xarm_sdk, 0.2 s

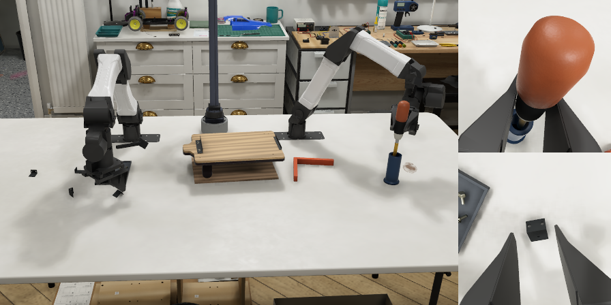R 455 -294 29, 0 0 -100, 72 70 0, 40. L 421 537 188, 76 -45 -47, -50 -87 3, 29. Camera 1876 -40 835, -90 5 -44, 5 100 0
right.set_servo_cartesian([455.3, -293.8, 29.4, 180.0, 0.0, 134.0])
right.set_gripper_position(450)
left.set_servo_cartesian([421.5, 537.4, 188.3, 176.4, -61.7, -26.8])
left.set_gripper_position(334)

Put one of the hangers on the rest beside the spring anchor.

right.set_servo_cartesian([453.5, -293.6, 21.0, 180.2, -0.3, 134.0])
right.set_gripper_position(400)
left.set_servo_cartesian([421.9, 537.0, 167.3, 176.3, -61.6, -28.1])
left.set_gripper_position(217)
